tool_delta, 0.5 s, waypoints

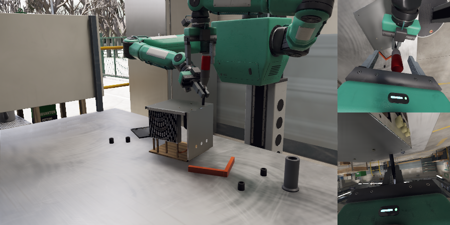R 128 206 1126, 34 50 -80, 91 2 41, 10. L 115 85 1132, 0 100 1, 93 0 38, 86. Camera 438, -1 24 97, 100 3 0

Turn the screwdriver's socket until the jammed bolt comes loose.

R498501501466499479490 L499500500500500500500
